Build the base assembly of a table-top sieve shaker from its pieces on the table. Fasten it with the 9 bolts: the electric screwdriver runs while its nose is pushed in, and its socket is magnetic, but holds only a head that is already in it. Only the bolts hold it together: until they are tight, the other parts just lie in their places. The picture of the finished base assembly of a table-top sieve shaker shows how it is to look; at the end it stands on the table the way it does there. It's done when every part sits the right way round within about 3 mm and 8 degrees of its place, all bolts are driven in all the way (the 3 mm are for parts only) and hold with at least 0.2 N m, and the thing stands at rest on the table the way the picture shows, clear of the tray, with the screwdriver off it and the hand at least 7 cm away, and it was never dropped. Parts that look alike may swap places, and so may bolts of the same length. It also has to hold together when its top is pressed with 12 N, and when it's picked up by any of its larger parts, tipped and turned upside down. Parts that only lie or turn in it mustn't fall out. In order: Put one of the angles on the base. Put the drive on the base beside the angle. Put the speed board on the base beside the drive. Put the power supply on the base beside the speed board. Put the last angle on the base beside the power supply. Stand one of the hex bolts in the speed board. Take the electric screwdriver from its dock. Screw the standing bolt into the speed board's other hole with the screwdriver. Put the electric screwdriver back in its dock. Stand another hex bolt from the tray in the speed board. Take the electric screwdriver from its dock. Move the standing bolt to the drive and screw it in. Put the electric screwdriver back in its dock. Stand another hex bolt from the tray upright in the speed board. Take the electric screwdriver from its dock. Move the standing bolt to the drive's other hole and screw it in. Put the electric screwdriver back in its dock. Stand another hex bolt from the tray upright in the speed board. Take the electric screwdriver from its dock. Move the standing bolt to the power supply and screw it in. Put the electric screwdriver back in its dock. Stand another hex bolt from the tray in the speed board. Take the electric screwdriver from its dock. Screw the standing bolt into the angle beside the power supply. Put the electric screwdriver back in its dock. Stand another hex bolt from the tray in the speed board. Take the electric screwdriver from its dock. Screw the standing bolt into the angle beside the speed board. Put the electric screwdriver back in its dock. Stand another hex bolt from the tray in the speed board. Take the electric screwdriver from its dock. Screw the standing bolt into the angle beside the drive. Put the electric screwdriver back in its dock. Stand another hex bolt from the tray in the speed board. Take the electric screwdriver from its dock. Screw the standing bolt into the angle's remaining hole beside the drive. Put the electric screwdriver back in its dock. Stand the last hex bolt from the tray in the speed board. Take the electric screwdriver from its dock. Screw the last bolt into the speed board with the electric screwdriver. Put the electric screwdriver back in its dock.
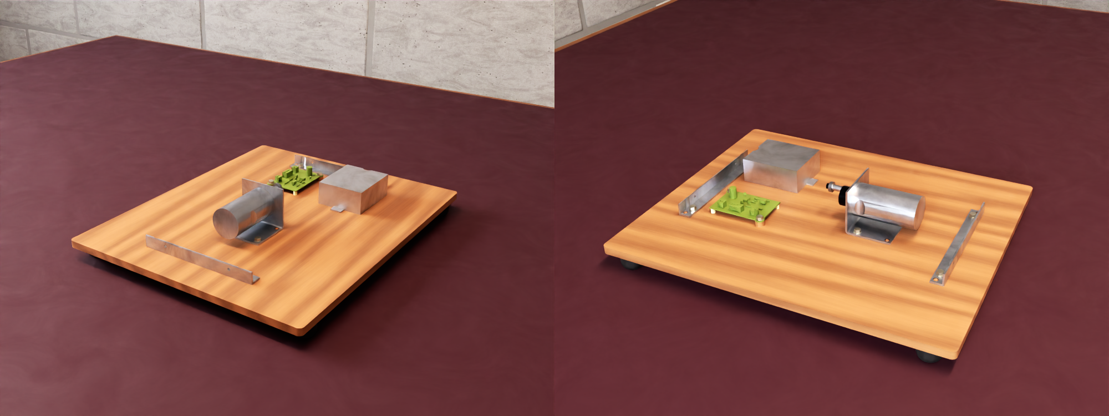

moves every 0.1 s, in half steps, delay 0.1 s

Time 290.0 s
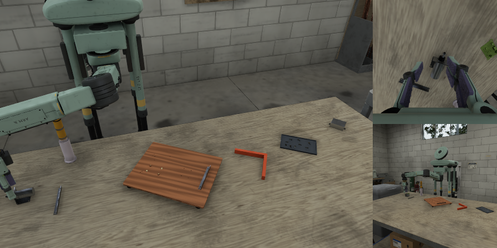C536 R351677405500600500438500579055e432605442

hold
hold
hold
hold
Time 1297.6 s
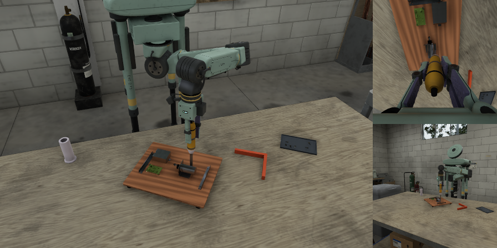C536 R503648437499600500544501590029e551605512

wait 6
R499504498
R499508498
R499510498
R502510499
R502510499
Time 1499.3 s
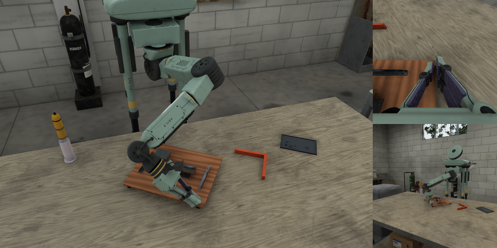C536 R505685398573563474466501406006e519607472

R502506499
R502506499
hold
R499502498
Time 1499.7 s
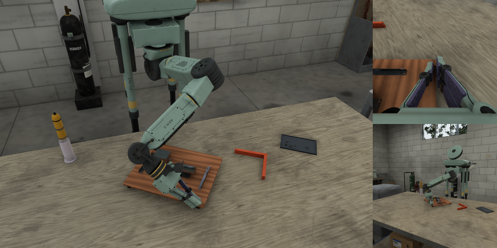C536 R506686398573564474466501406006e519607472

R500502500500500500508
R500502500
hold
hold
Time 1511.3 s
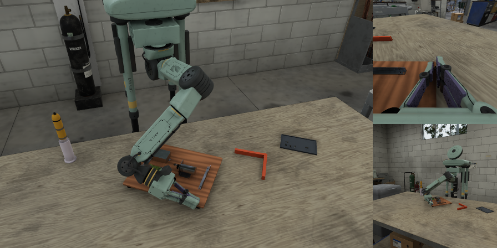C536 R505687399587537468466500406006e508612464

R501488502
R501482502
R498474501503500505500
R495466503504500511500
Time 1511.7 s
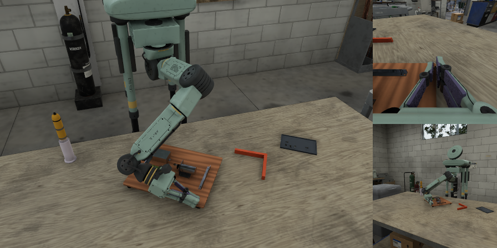C536 R505683399587539468465501406006e509609466

R492460509508500523500
R487456514514500533500
R477458524519500546500
R467468535524500555500
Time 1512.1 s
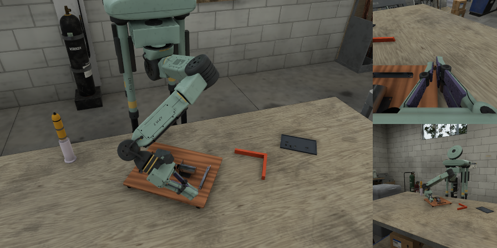C536 R502675401578556472465502406006e517600473

R458480547527500560500
R449492556528498562500
R445500561528498562500
R441506561528500562500
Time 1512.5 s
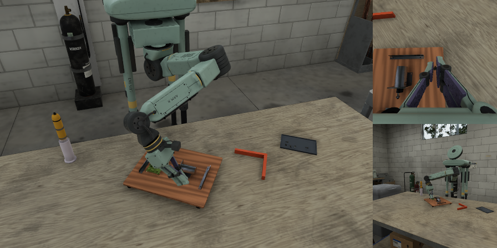C536 R492671412545588487464505407006e530601483

R440508560528500558500
R440510557526500554500
R448520550522500547500
R458530540518500536500
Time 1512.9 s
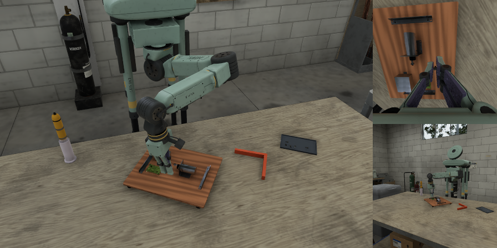C536 R480673425505600505461507408006e538611489

R471536530513500523500
R484536521507500512500
R493528511503500505500
R498518504
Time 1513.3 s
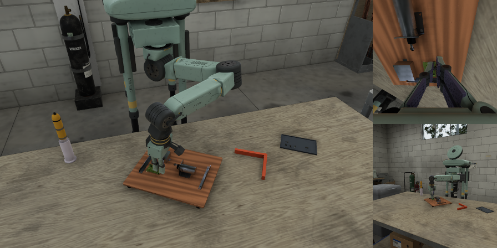C536 R475680431491599513460509409006e541618490

R500510500
hold
R500500500
hold
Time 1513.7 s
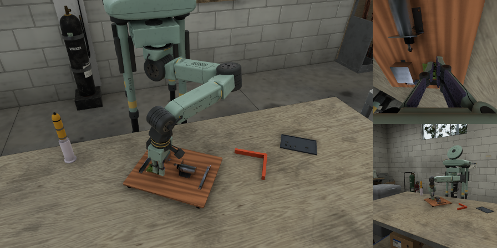C536 R474682431491599514460509409006e541618490

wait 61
R500502500
R500506500
R501508502500502500500
R501508502
R501508502
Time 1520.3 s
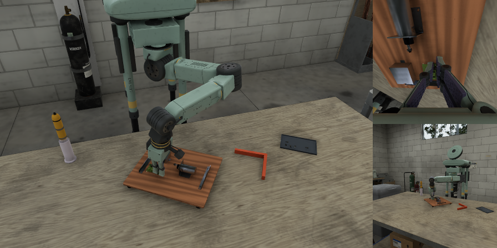C536 R475683431491599514459509409006e541619490

hold
hold
hold
hold
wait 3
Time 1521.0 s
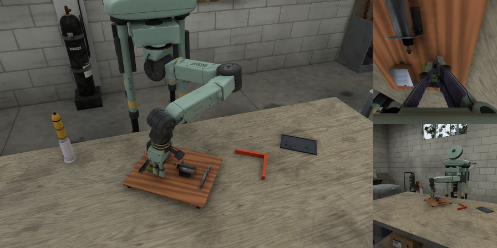C536 R474684431491599514459509409006e541619490

hold
hold
hold
hold
hold
hold
hold
hold
hold
hold
hold
R498500501
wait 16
R501502502
R499504503
R501504502
R502504499
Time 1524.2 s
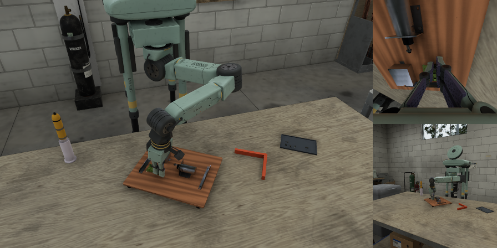C536 R474684432491599514459509409006e541619490

hold
hold
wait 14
R500502500
R500504500
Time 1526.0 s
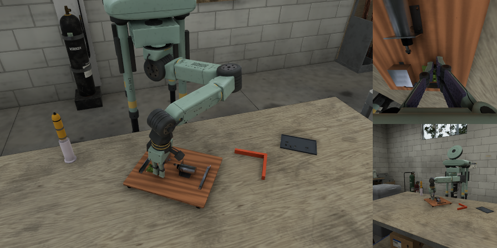C536 R474685432490599514459509409006e541620490

R500504500
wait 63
R500502500
hold
hold
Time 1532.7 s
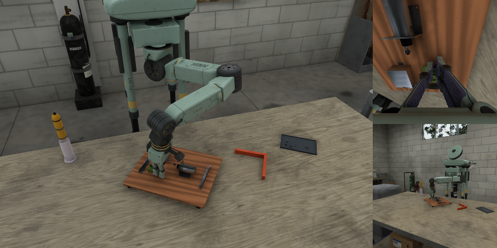C536 R474685432491599514459509409006e541620490

R500500500500500500514
R500500500500500500505
hold
hold
hold
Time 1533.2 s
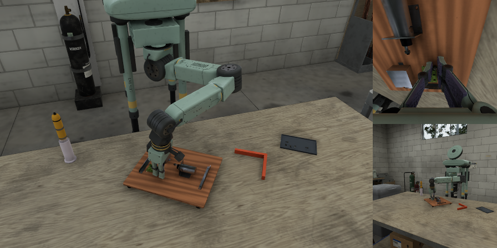C536 R474685432491599514459509409011e541620490

R500496500
R500492500
R500488500
R500486500
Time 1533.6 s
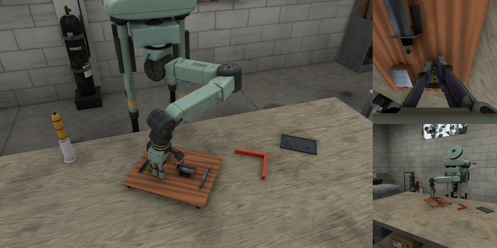C536 R474684432491599514459509409011e541619490

R500486500
R500488500
R502490499
hold
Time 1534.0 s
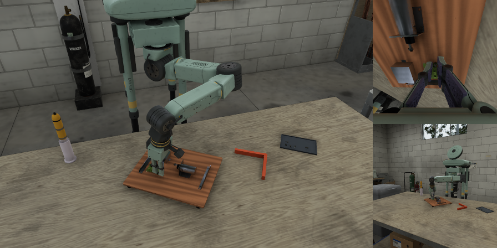C536 R474681432491599514459509409011e541618490

R500498500
hold
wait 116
R500498500
R500496500
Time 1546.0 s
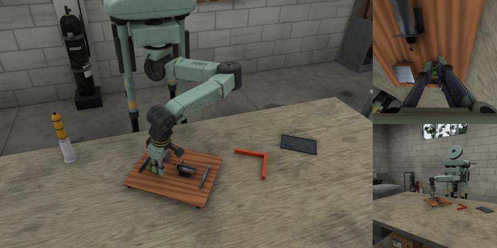C536 R474680432491599514459509409011e541618490

R498488501500502500500
R493478504500506500500
R483470510500514500500
R466462517497524499500
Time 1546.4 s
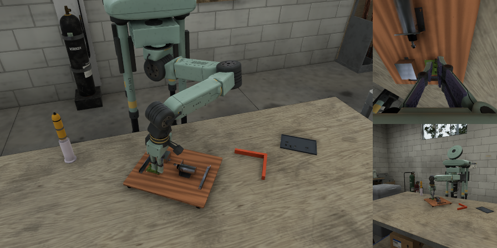C536 R473676433491599514454509412011e540615490

R447460523496534498540e481484479
R428460532496546498540
R415464537497552499540
R410468540497554499536
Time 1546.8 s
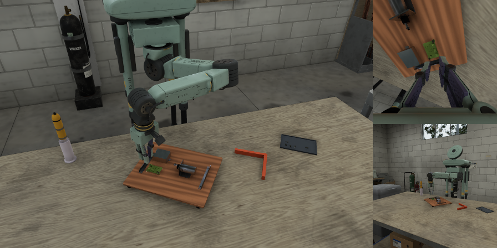C536 R458668439497599513429507430029e534611484

R406472542495554498500
R404476541496554500500
R404478541497554502500
R406478542497552502500
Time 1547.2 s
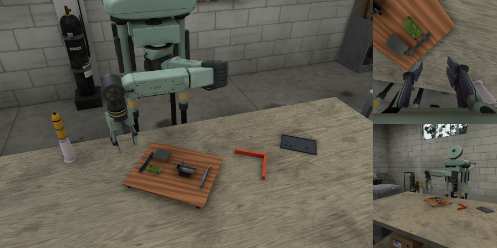C536 R438662449502600509406505465056e521608473

R410476540495552503500e431494456
R409476538495552503500
R403476539497554502500
R401480540498554504500
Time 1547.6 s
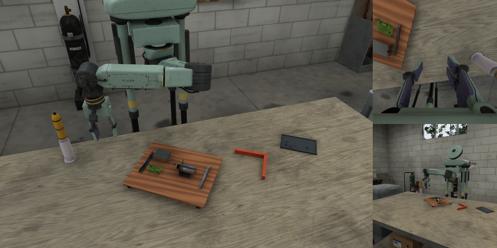C536 R417657458504600505400504504056e504605464

R405482540496552505500
R411480537496552505500
R415478537498550504500
R423482534498544505500
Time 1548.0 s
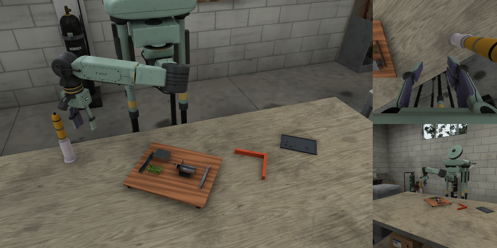C536 R397652467503600501410502543056e485603459

R441488529498536505500e444506490
R458490519499524503500
R474492510499514503500
R489496504
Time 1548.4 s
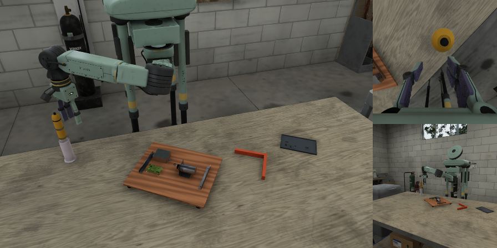C536 R388650471501600500420500560056e475603458

hold
hold
hold
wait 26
R495502496
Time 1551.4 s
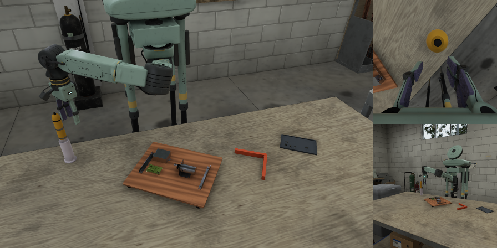C536 R387650471500600500420500560056e475603458

R492502491
R484506484
R477508476
R473510469
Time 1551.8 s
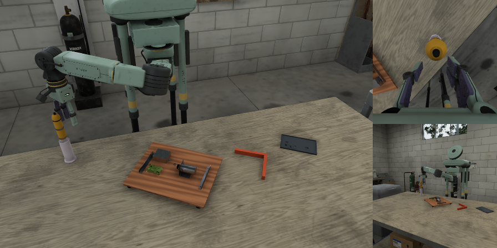C536 R383651467500600500420500560056e472604457

R474508466
R478506469
R484504477
R492502486
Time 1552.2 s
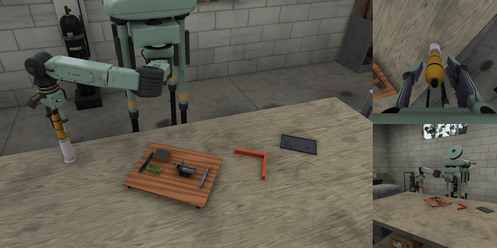C536 R379653462500600500420500560056e468605457

R495500491
hold
hold
R500500500500500500460
R500500500500500500460
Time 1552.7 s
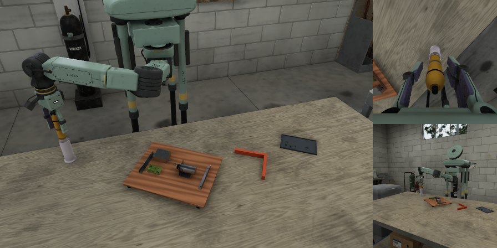C536 R378653461500600500420500560055e468605457

R500500500500500500460
R500500500500500500460
R500500500500500500461
hold
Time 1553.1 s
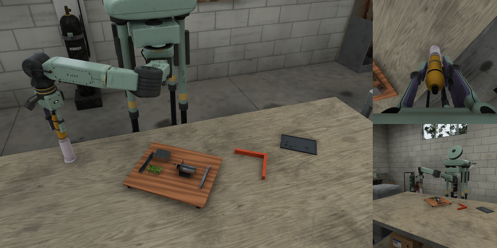C536 R378653461500600500420500560029e468605457

hold
hold
hold
hold
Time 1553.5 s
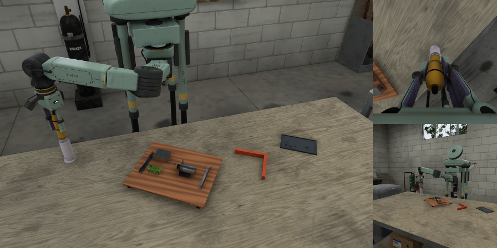C536 R378653461500600500420500560029e468605457

hold
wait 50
R502492499
R503482501
R501464502
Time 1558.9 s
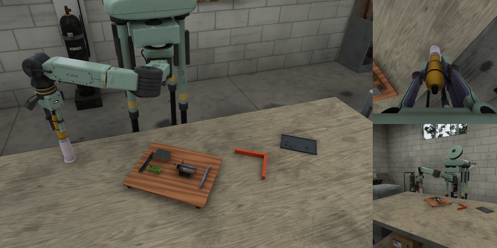C536 R379652460500600500420500560029e468605457

R498448501
R498436501
R498428501
R500426500e490472510
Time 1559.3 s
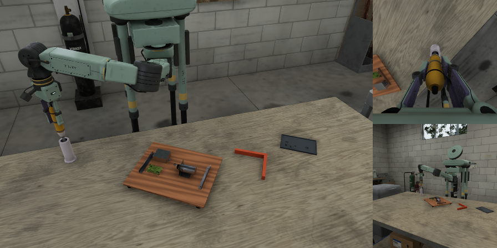C536 R378640461500600500420500560029e466598459

R504428500
R521442493500498500500
R540456486500496500500
R563478481500496500500
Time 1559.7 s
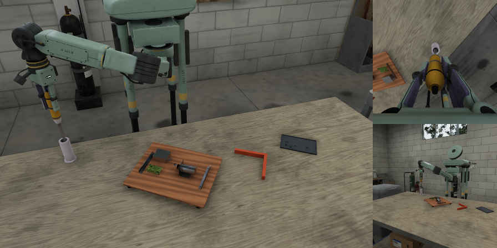C536 R381626460500600500420500559029e469593461

R579494478500494500500
R594504479500494500500
R603508479499494498500
R605508478501492497500
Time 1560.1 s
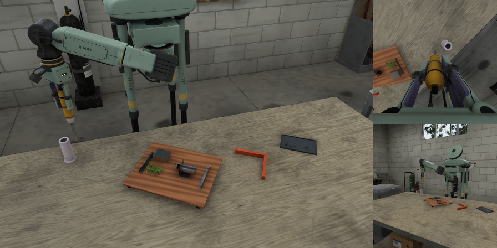C536 R402626454499600499417500556029e487595462

R605506475502492499500e597500530
R604506473502494499500
R603506474502494499500
R603508474500492500500e583514540
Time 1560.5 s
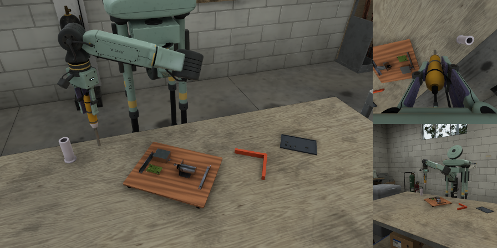C536 R425628448499600500414499551029e508597469

R605510475499492498500e583492557
R604510476499494498500e574492557
R602508472499494498500
R595512474502492499500e555506549
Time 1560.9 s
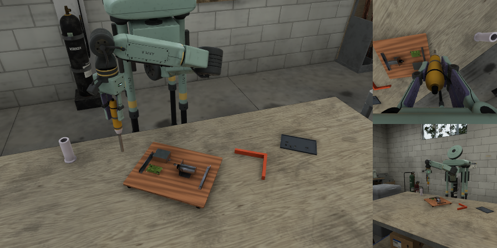C536 R447630442499600499411500546029e525598480

R595516476502492499500e553492557
R589520479499494498500
R578524479499496498500
R563534481500496500500
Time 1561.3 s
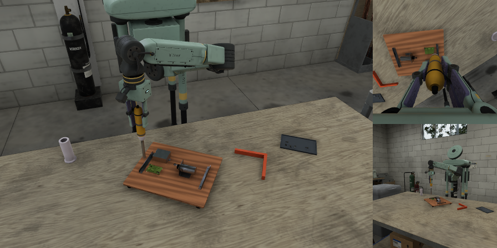C536 R465634438500600500409500543029e535600490

R543536487500496500500
R527530494
R512522498
R504510500
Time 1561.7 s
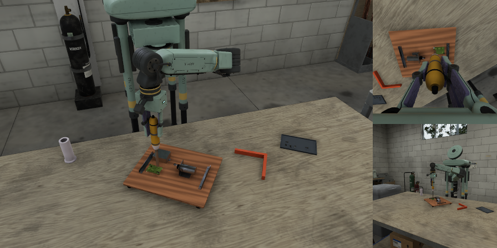C536 R473642435500600500409500541029e539604492

R500502500
hold
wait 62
R500500500
R498502497502500499500
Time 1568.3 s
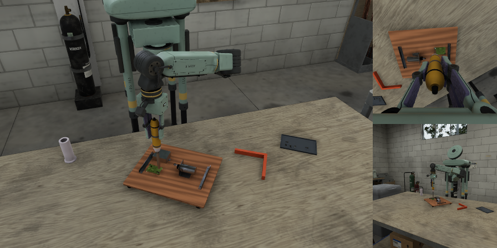C536 R473642435500600500409500541029e539604492

R495504491
R494506490
R494506490
R499506494
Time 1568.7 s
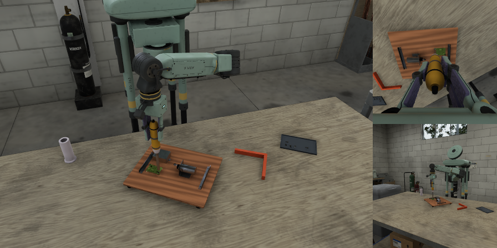C536 R472644433501600501409500541029e538605490

R502504499
R503502501
R500500500
R500500500
